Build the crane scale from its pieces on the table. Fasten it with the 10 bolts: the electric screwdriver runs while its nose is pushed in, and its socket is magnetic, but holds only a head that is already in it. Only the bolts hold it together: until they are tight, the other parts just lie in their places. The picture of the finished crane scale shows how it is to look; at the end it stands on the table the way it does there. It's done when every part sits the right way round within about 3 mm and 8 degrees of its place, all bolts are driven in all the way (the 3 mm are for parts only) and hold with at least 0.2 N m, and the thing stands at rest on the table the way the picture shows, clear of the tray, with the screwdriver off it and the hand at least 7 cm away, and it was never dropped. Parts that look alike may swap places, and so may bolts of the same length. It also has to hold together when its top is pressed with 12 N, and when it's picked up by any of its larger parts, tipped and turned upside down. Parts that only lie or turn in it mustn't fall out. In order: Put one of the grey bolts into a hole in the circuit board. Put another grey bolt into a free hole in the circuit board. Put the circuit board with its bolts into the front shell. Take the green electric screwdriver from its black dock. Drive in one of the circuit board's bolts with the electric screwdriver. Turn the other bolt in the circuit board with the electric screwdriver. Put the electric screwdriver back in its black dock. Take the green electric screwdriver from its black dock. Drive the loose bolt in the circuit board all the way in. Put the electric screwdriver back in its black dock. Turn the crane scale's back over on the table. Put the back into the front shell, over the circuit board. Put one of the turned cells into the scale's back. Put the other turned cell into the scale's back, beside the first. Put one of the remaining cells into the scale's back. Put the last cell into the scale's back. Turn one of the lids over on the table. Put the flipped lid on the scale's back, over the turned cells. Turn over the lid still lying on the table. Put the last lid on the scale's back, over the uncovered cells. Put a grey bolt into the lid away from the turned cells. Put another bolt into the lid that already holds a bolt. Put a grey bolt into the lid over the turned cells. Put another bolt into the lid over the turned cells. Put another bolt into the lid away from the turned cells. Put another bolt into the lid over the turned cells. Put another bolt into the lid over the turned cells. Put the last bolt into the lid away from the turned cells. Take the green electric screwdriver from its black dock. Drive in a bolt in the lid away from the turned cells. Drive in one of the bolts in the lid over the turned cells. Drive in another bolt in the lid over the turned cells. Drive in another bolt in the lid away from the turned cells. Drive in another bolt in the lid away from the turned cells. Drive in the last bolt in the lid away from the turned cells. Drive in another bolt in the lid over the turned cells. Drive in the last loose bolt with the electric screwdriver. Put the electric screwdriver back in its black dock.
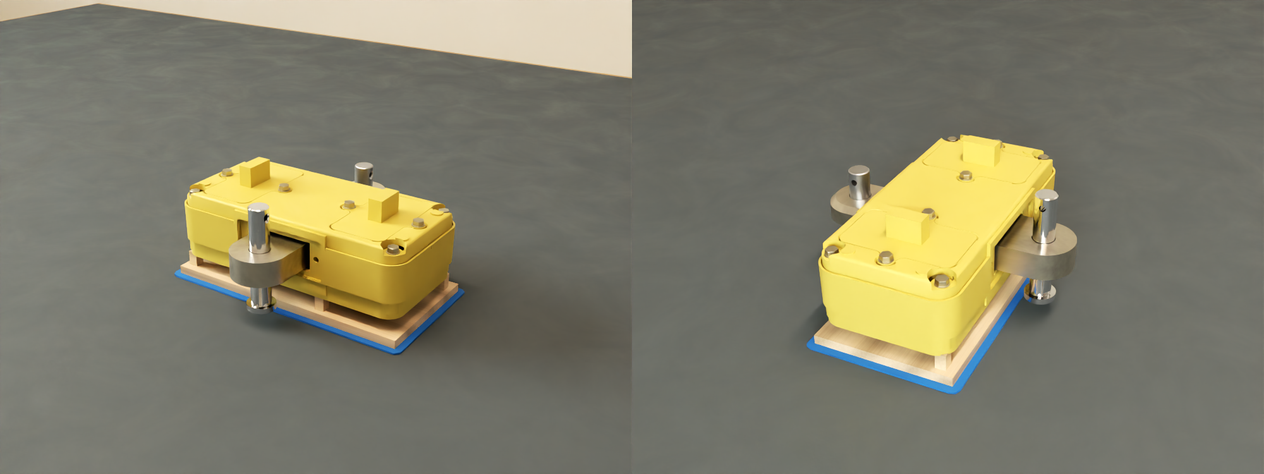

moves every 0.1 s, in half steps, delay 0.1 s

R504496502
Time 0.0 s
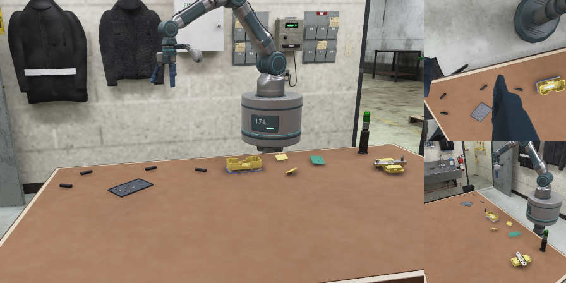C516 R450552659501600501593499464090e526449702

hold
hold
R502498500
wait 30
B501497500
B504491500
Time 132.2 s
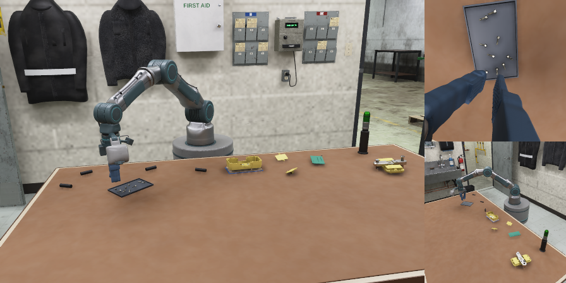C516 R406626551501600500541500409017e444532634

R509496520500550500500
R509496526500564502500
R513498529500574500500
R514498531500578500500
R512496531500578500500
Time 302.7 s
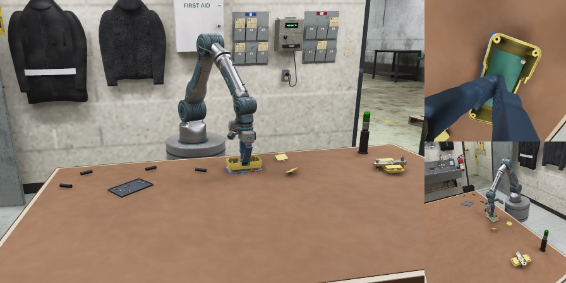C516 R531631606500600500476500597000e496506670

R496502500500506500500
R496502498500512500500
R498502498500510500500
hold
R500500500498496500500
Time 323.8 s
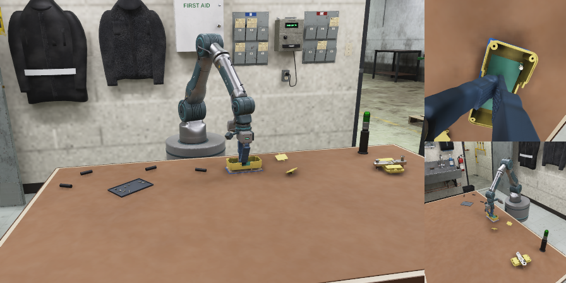C516 R529631606499600500479500598000e495506670

R502502504
hold
hold
hold
hold
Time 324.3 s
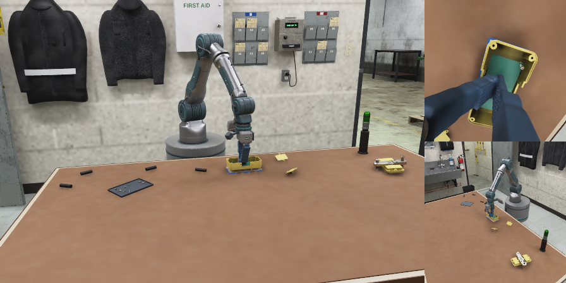C516 R529631606499600500479500598000e495506670

hold
hold
hold
hold
R500500504
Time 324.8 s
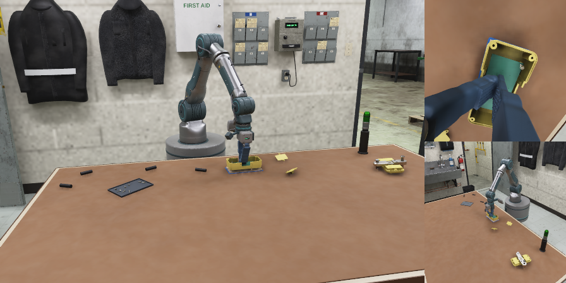C516 R529631606499600500479500598000e495506670

R500498504
R500492504
R500480504
R500468504498500500514
R500456504498500500507
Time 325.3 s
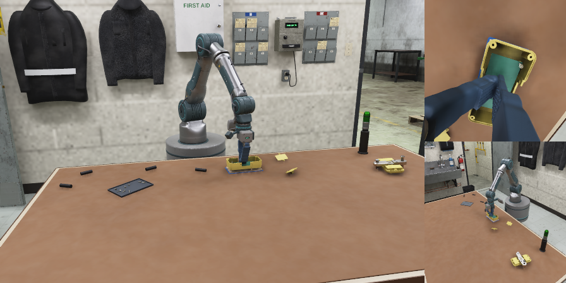C516 R529630606499600500479499598000e494505671

R502448502500500500537
R506444500
R508450500500500500540
R506462498500500500540
R502478500500500500512
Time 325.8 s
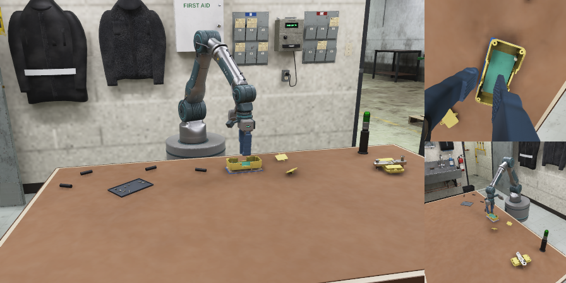C516 R530619606499600500479500598030e492502676

R500490500
hold
hold
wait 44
B500501500
B496507500
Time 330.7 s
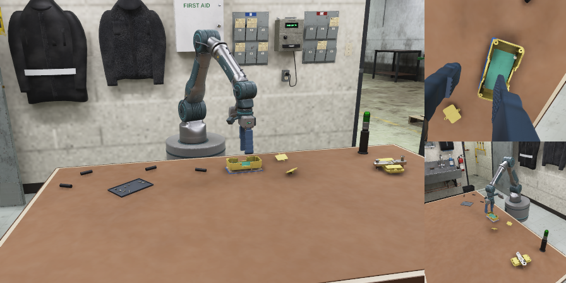C516 R531615606499600500479500598057e491501677

B489519500
B481532500
B475543499
B472549499
B471551500
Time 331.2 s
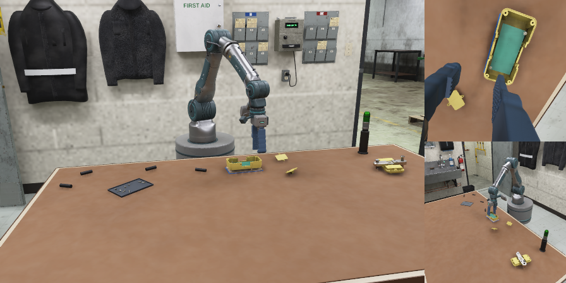C516 R547615609500600500479500598057e505501679

B472547500
B477540500
B483529500
B491515500
hold
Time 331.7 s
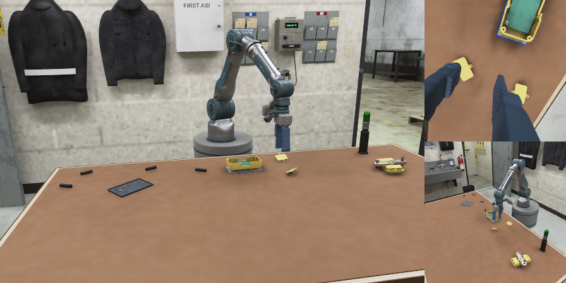C516 R571615612499600500479500598057e530501683

hold
hold
hold
hold
hold
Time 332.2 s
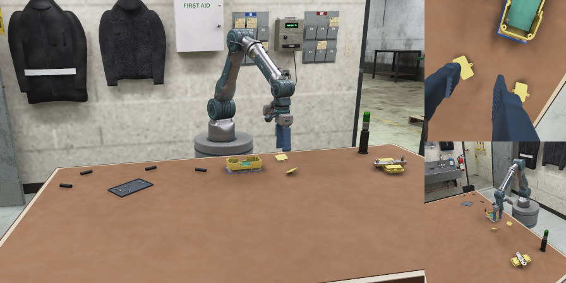C516 R571615613499600500479500598057e531501684

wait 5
R500494502
R500484502
R508472504
R523460513500500498500
R543456522500500496500
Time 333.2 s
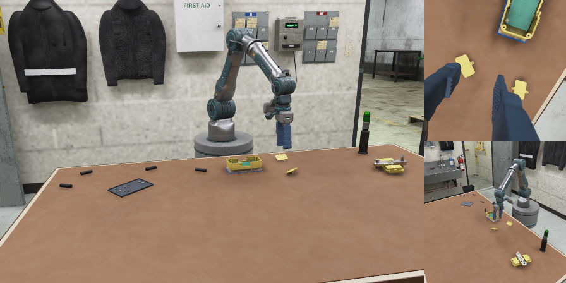C516 R572612613499600500479500598057e531501685

R569462530498498494500
R586472538498498492500
R594474545501498490500
R596472549501498490500
R600472549501498490500
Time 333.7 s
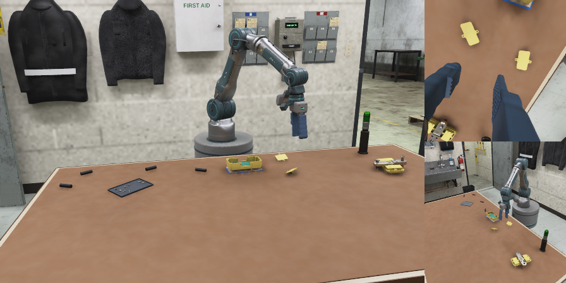C516 R592604622505600500478502598057e535499690

R604472545501498490500
R602472541501498490500
R600474541501498488500
R600476543501498488500
R600476545503498490500
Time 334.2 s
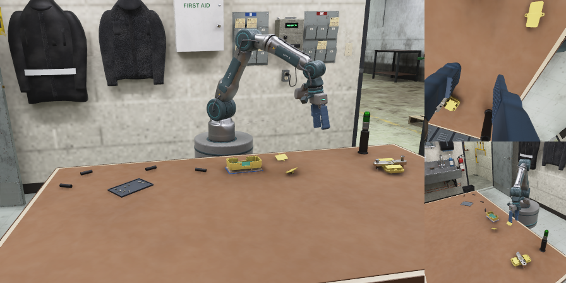C516 R619597633513599499477504597057e542501693

R598476547503496490500
R598474545505496488500
R600474543505496488500
R602474543505494490500
R600476547505494490500
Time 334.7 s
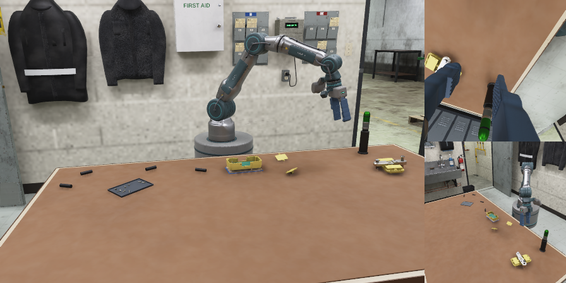C516 R645591644521598503474503596057e553505694

R598476549505496488500
R597476553507496488500
R597474553507496490500
R594476545505496490500
R580480536505496490500
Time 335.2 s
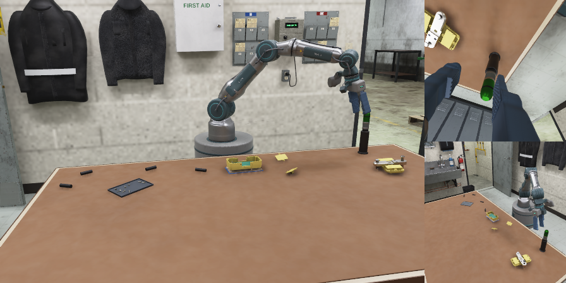C516 R671585657528596509470500595057e567514694

R557484527502496492500
R533486518
hold
R502496504502500498500
hold
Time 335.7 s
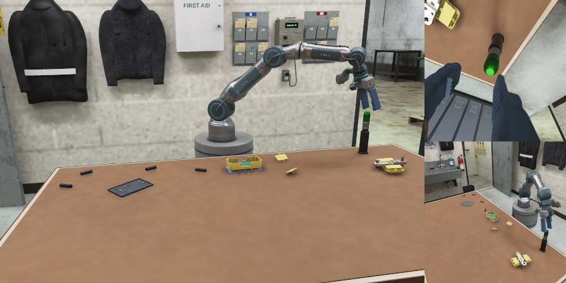C516 R682583662531594511468500595057e575521694

hold
hold
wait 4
R498498502
R496508504
R494520504
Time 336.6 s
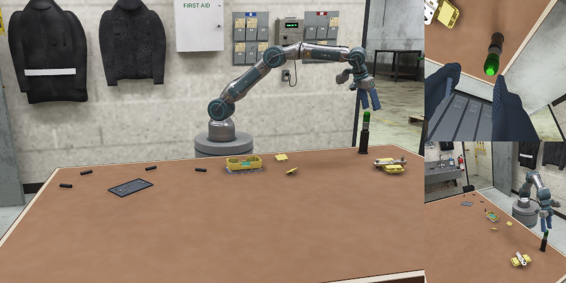C516 R682583662532594511468499595057e575521694

R492540508
R492556508
R492560506
R492556502
R494552500
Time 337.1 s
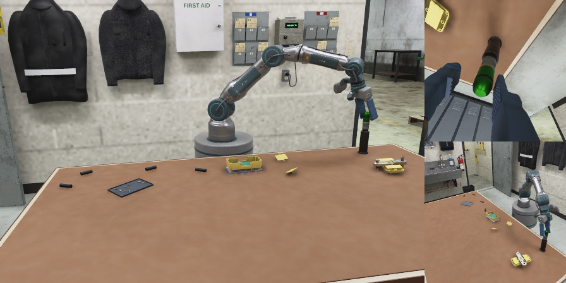C516 R681596663532594511468499595057e574520695

R496548498498500500489
R498536496
R500524496500500500481
R500510496
R500502498500500500461
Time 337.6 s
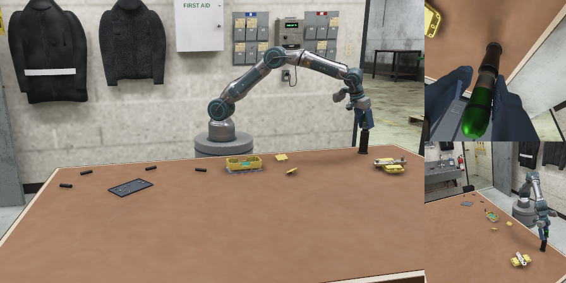C516 R680606662531594511468499595038e576522694

hold
R498498500498500498500
hold
hold
hold
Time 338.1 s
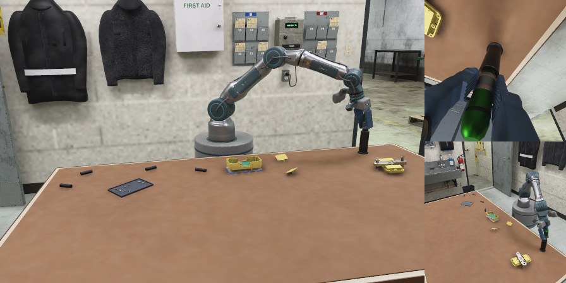C516 R680606661532594511468500595030e576522693

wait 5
R498496502
R498490502
R498478502
R500462502
R498446502
R498438502
R498428500
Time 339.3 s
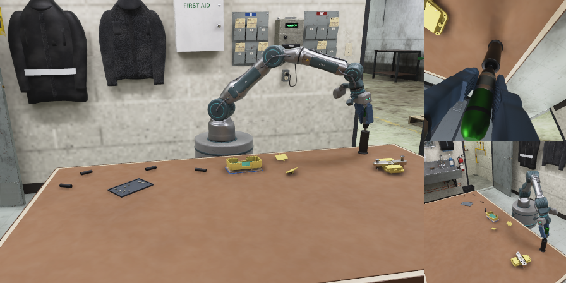C516 R680598661532594511468500595030e575521694

R500420500
R498412504
R496418508
R498434506
R500458502
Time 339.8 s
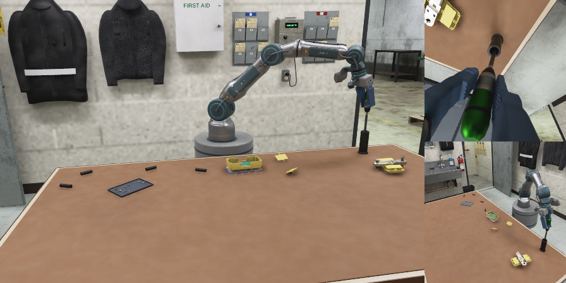C516 R680579662532594510468500595030e573519695

R500480500
hold
hold
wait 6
R496496500
R486496495500502500500
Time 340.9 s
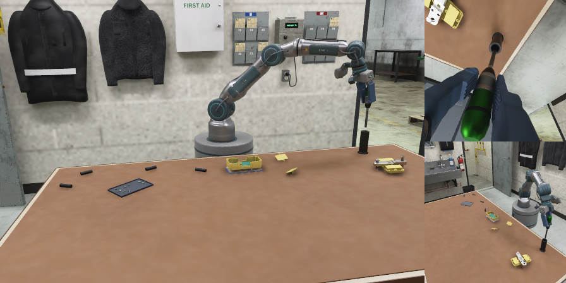C516 R680575662532594511468500595030e573519695

R469498488500506500500
R443500477500508500500
R420502468500510500500
R404504463500512502500
R400506465498514502500
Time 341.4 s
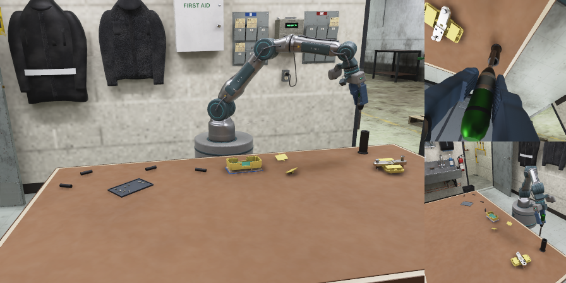C516 R667576656533594509474500597030e564512695

R400506467498516502500
R399506469500516502500
R398506467500514504500
R398508465500514504500
R400506463500514502500
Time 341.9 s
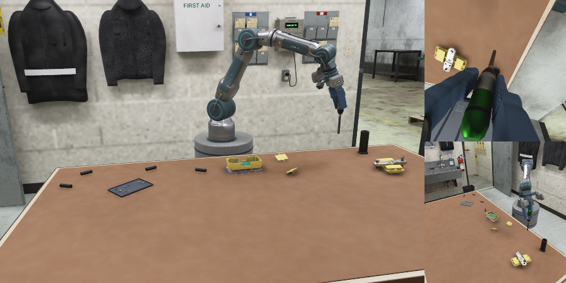C516 R641579646533594504487500599030e546501698

R400506465500514502500
R400506465498514502500
R402508465498514504500
R402508461500516502500
R402508459500516502500
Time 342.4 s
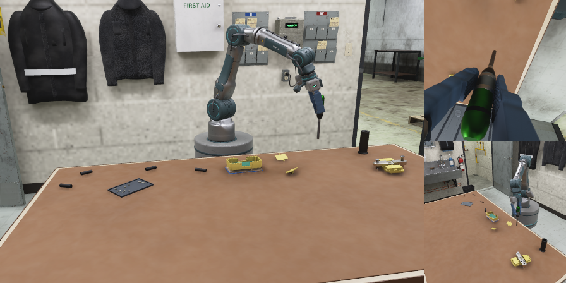C516 R616582636532595500500500600030e532495702

R400510461500514502500
R400512463500514504500
R398512465500516504500
R400510465498516502500
R400506467498516502500
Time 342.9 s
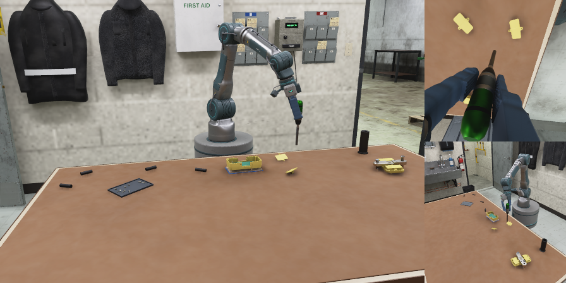C516 R590586626531595496514499599030e522493704

R400504467500514504500
R400504463500514504500
R400506461500516502500
R398508461500516502500
R400510461500516504500
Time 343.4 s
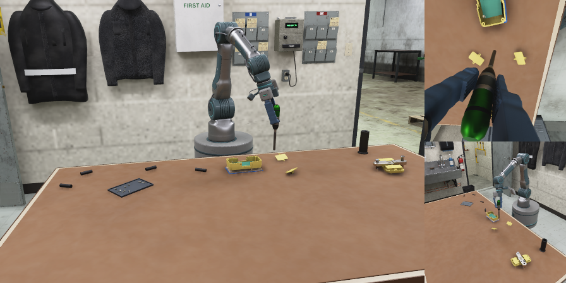C516 R564588616530595492528499596030e516492705

R410512465500514504500
R427512472500510502500
R455510484498506502500
R478506493
R492502500
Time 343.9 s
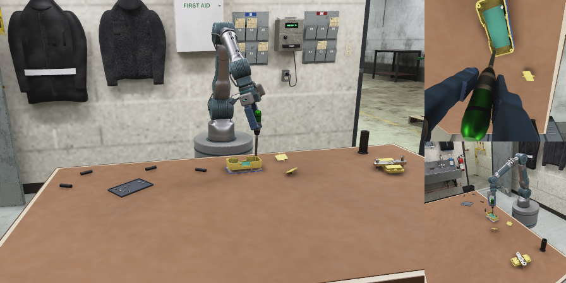C516 R545592608528595490536499593029e512492702

hold
hold
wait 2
R500496502500502500500
hold
R500496502500500500500
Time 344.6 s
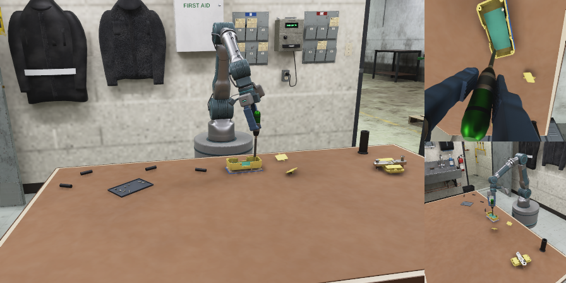C516 R545592608528596489537500593029e512492701

hold
R498496502
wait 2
R500498502
R502500504
R502504504
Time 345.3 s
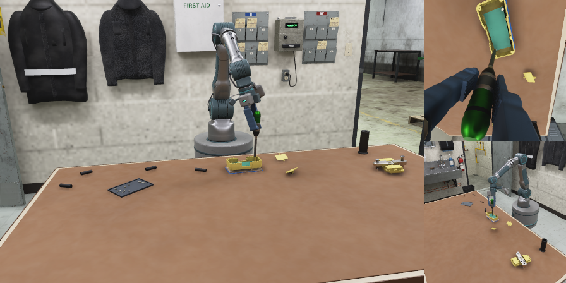C516 R545593608527596490537500593029e512493701

R502506502
R500506502
R500506502
R500506504
R500506502
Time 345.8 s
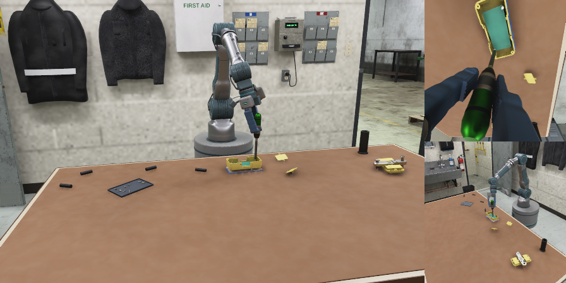C516 R546595608527596490537500593029e513493700

R498506502
R498506502
R500506502
R500504502
R500504504
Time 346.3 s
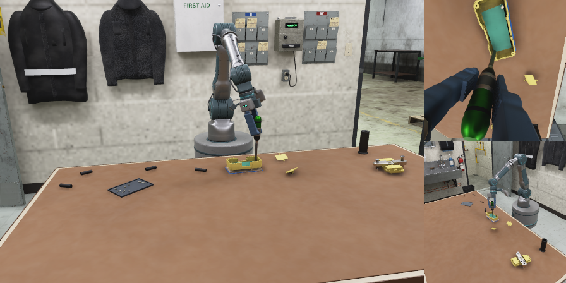C516 R546598608527596490537500593029e513493699

R500502504
R500502502
R500500502
R500500504
R500502504
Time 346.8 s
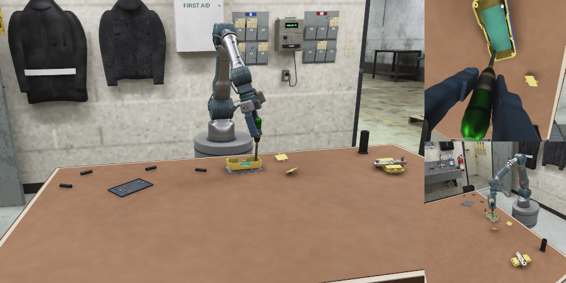C516 R546599608527596490537500593029e513493698

R500502504
R500504504
R498496502
hold
hold
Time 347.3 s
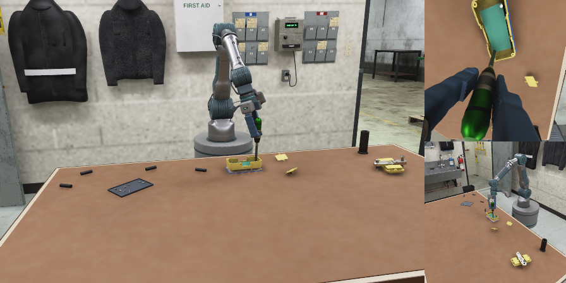C516 R546600608527596489537500593029e513493698

hold
hold
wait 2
R500498504
R502498502
hold
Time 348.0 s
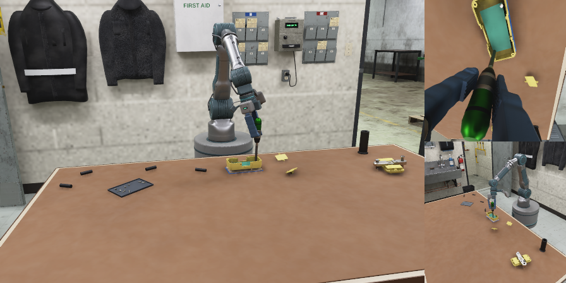C516 R546600608527596489537500593029e513493698

R502498500
R502498502
R504500502
hold
R504498500
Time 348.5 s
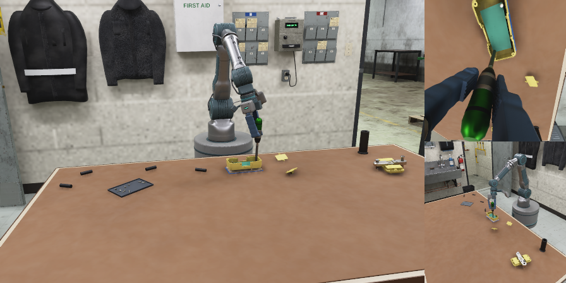C516 R547600608527596489537500593029e513493698

hold
hold
hold
hold
hold
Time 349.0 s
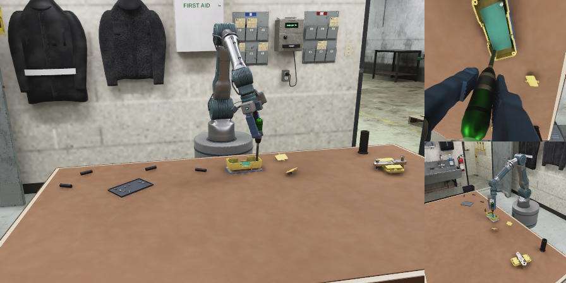C516 R547600608527596489537500593029e513494697

hold
hold
hold
R500500502
R500506502
